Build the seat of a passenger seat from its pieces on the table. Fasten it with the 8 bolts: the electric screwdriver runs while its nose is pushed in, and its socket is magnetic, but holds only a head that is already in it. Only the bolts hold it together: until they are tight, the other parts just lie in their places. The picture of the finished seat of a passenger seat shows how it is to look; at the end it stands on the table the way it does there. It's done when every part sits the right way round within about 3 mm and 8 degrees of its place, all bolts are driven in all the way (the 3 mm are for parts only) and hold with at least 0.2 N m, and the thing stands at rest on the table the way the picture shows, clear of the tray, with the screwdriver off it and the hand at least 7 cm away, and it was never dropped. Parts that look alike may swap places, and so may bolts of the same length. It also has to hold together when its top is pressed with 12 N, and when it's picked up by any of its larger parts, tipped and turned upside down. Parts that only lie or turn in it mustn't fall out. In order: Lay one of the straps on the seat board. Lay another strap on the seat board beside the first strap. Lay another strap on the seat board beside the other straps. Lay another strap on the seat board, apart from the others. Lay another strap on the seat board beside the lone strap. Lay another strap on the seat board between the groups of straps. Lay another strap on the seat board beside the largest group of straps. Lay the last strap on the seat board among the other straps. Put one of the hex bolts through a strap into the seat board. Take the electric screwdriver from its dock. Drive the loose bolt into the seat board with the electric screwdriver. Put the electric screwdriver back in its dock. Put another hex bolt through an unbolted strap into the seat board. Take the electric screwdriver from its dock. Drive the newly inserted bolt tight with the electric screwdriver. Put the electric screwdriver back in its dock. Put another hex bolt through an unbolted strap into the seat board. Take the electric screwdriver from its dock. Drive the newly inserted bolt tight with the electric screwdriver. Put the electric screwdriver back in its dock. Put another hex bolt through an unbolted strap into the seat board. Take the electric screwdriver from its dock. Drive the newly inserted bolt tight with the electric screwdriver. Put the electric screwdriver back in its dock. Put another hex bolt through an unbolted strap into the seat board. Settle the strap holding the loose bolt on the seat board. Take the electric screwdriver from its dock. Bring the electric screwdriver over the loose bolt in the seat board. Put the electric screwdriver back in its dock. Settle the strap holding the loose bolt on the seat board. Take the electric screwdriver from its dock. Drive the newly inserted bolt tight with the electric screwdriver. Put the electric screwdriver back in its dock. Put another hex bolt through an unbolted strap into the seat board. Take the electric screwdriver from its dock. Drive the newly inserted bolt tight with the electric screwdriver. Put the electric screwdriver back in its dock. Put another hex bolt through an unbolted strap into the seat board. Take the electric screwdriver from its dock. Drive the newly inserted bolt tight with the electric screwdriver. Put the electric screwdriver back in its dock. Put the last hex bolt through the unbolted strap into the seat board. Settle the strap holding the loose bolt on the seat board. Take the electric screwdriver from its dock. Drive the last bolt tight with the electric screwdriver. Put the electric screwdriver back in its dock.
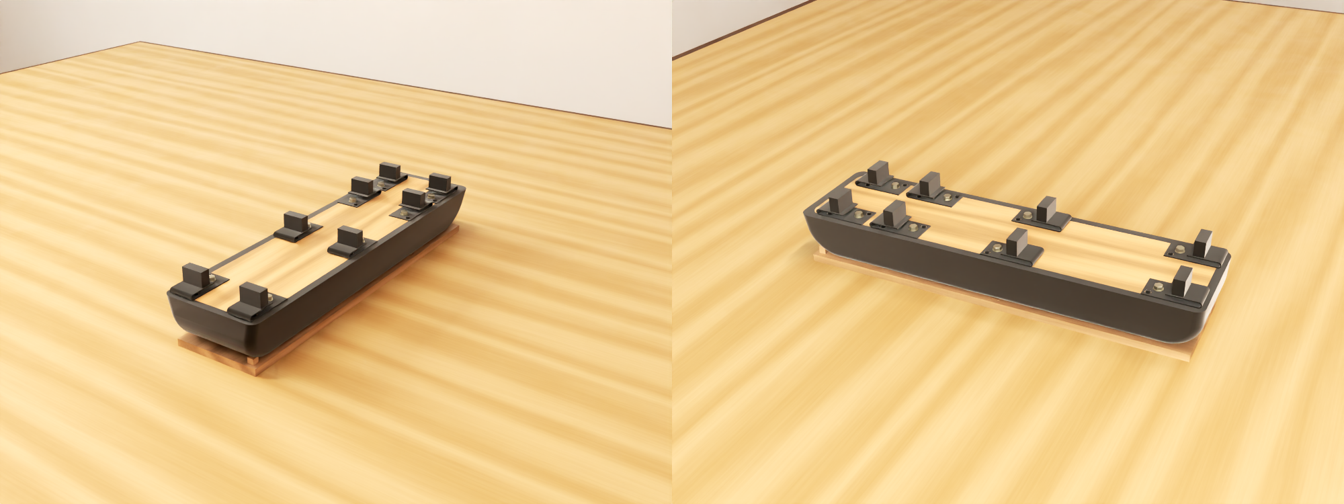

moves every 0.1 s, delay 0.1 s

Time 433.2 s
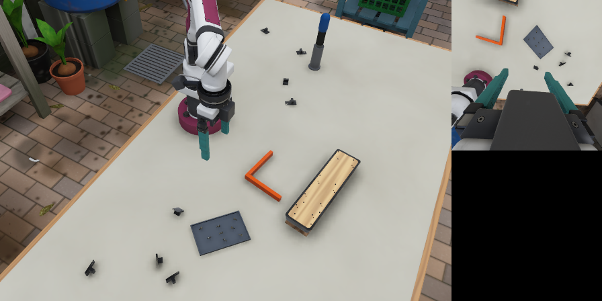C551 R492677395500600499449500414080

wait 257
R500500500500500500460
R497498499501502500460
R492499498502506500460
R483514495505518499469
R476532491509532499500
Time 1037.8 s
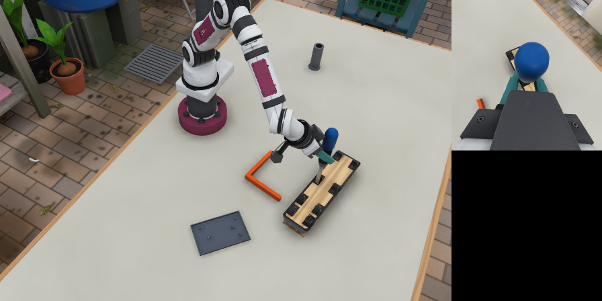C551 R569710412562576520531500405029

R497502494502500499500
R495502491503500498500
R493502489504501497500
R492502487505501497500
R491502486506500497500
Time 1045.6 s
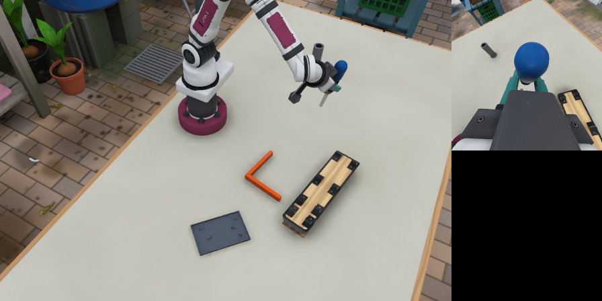C551 R580691470552567552552524418029

R506493550496494501500
R506492551496495500500
R506491551496495499500
R506491550496495499500
R507493549496495499500
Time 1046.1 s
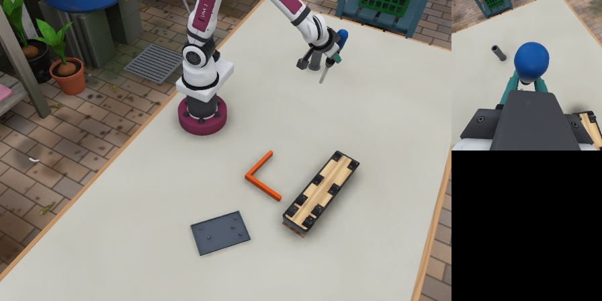C551 R584688498546573550559517421029

R507495549496494499500
R507496550496494498500
R507496551497495497500
R507497551497496497500
R506500551497495497500
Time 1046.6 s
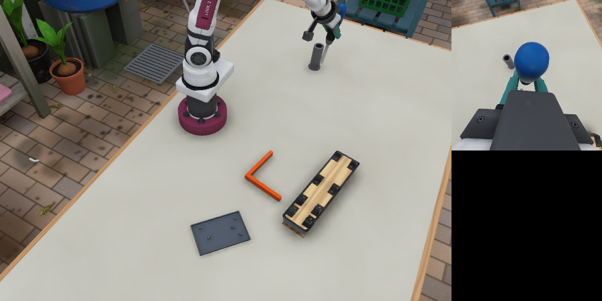C551 R589686528543577547567507426029

R505502551498495496500
R504502552498495496500
R503506550499496497500
R503514547500497497500
R503526534
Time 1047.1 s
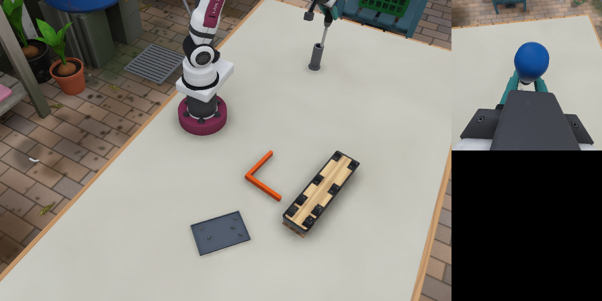C551 R592691555544577547573500431029

R501539516
R500543505
R500541501
R499535500
R499529500
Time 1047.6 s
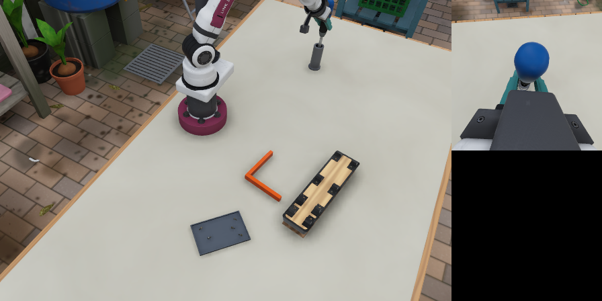C551 R592710560544576548573500432029

R499523499
R499515499
R499509500
R499506500
R499503500
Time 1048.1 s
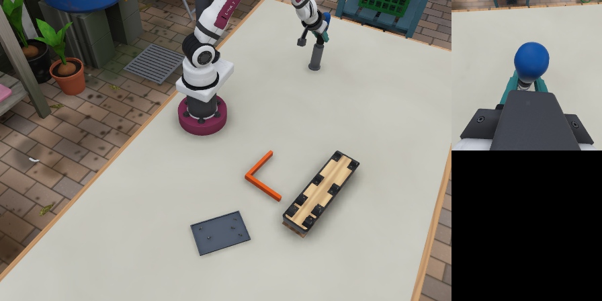C551 R592720560544576547573500432029

R500501499
R500501499499500500500
hold
hold
hold
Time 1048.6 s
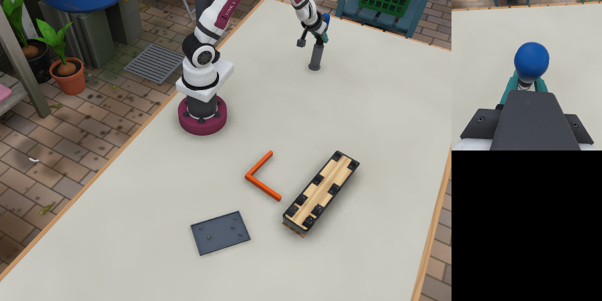C551 R592720560544576547573500432029

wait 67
R500502499500500500526
hold
hold
R500501500499500500500
hold
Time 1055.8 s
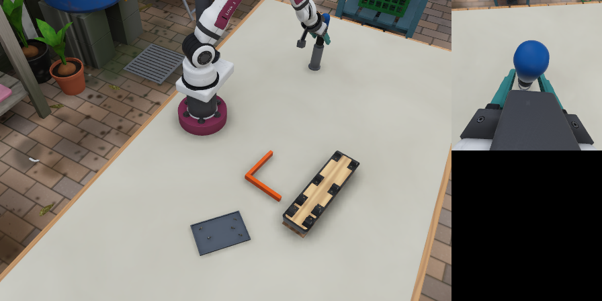C551 R592720560544576547573500432055

hold
R497498497
R491494491
R482490481
R472487470
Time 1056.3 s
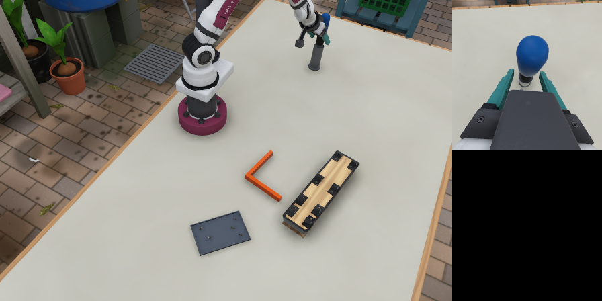C551 R586717554545576547573499432055

R478488462501502501500
R498492458502506503500
R512497455504511506465
R518501453507517508500
R519503451509522509500
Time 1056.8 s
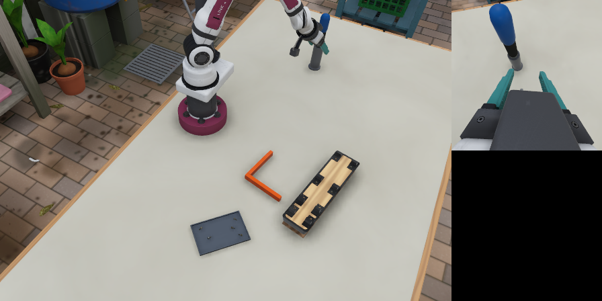C551 R587714532547576546561510421053

R518505450510524509500
R515506449511526509500
R513506449512527509500
R510506448512527509500
R506505447513528509500
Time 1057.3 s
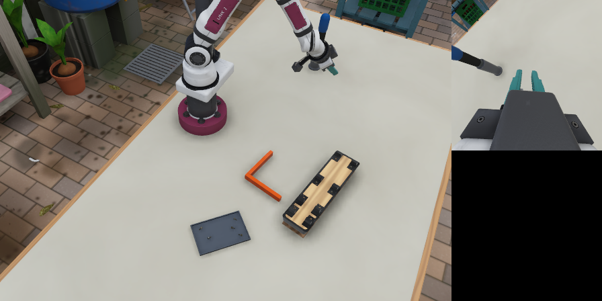C551 R594717502555574538511539409020

R503505447514529508500
R500505449514529508500
R498506449514529508500
R495507449515529507500
R491508449516529506500
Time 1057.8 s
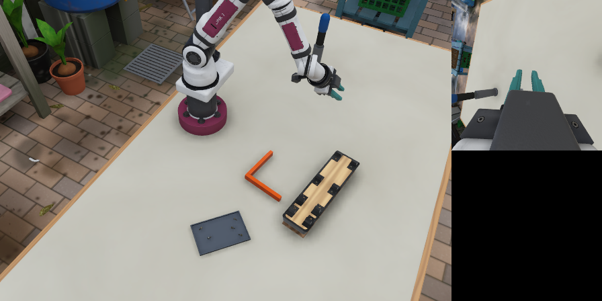C551 R593719477562573530464560428020

R488508449516529506500
R487508449517529505500
R486508450517529505500
R483507450517530504500
R480506451517530503500
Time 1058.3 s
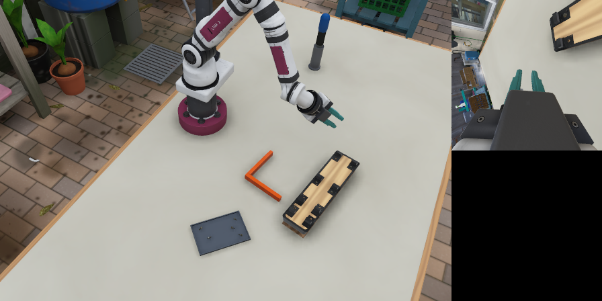C551 R584723450569570518433571480020

R477507452518529503500
R474508452519529502500
R472508454518529501500
R471506456518529500500
R468507458519529499500
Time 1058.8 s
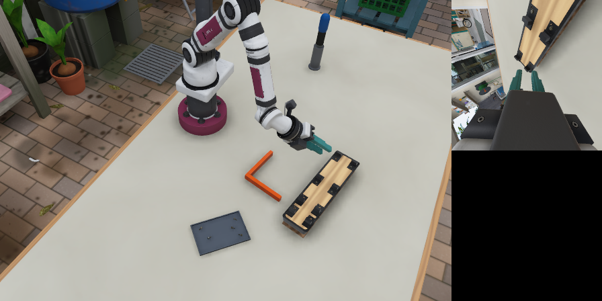C551 R570727425574567504438566541020

R465510461518528499500
R462511464518528498500
R461510466518528497500
R459510466519528496500
R457511467518527495500
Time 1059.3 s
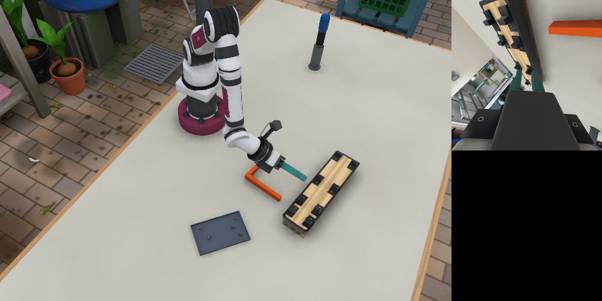C551 R549732406577563489475546585020

R456511470517527495500
R454510472517526494500
R454510475517525493500
R455512478516524493500
R456514480514522494500
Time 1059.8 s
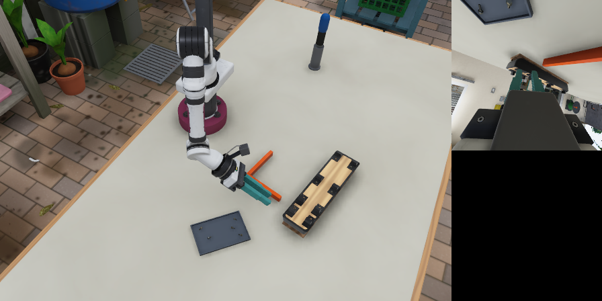C551 R524737392576559472523516596020

R456515483512519494500
R461515487509515495500
R470514491505509498500
R480511495502504500500
R489507498
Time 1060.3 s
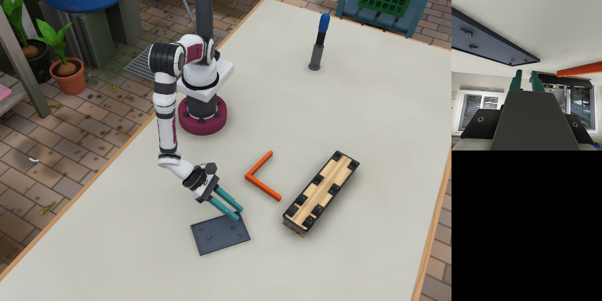C551 R506745386574557464544500590020

R495504499
hold
hold
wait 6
R500501500
hold
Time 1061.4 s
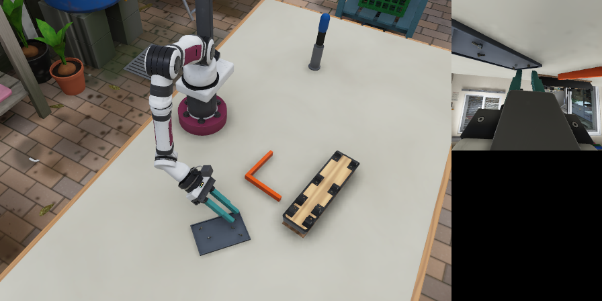C551 R505746386573558464544500590020

R500500500
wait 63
R500501500500500500491
R500503501
R500505501
R500506501
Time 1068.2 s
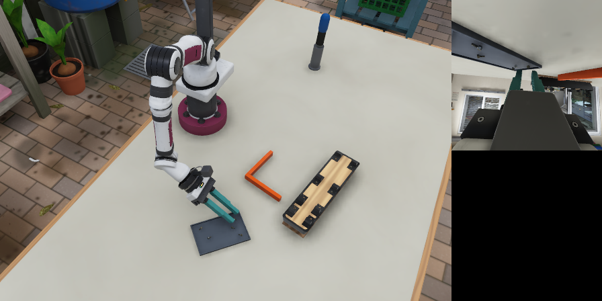C551 R505747386573558464544500590012

R501506501
R501504501
R500502500
R500501500
hold
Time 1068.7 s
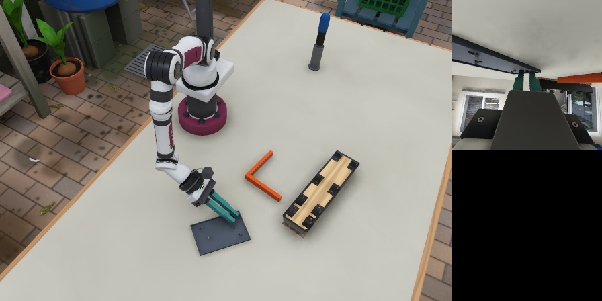C551 R505749386573558464544500590011

hold
hold
hold
hold
hold
hold
hold
hold
hold
hold
hold
hold
hold
hold
hold
hold
hold
hold
hold
hold
hold
hold
hold
hold
hold
hold
hold
hold
hold
hold
hold
hold
hold
hold
hold
hold
hold
hold
hold
R500500501
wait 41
R499499500
hold
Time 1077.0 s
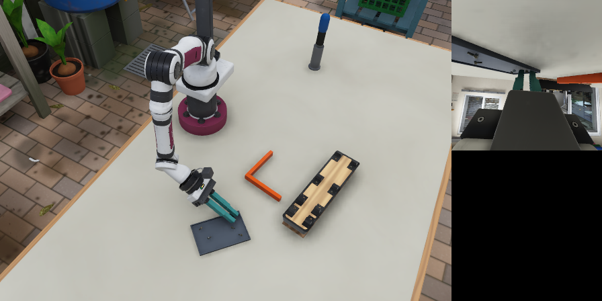C551 R505749387573558464544500590011

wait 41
R501501500
hold
R500500500
hold
hold
hold
hold
hold
hold
hold
hold
hold
hold
hold
hold
hold
hold
hold
hold
hold
hold
hold
hold
hold
hold
hold
hold
hold
hold
hold
hold
hold
hold
hold
hold
R500500500500500500497
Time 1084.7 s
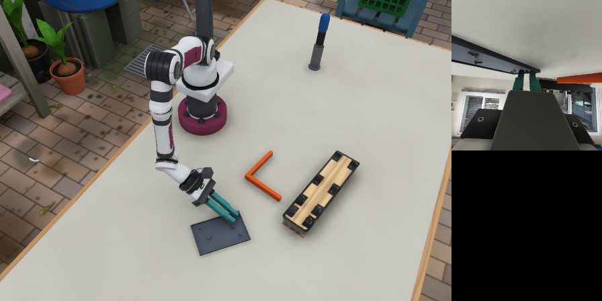C551 R505749387573558464544500590011

R500500500500500500508
R500500500500500500497
hold
hold
hold
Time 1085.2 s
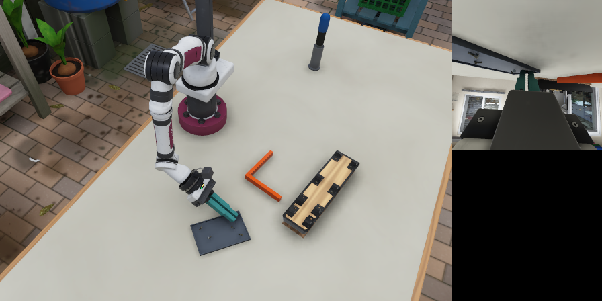C551 R505749387573558464544500590005

hold
hold
R500500500500500500508
hold
hold
R500500500500500500508
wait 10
R500500500500500500505
R500496501
R501490501
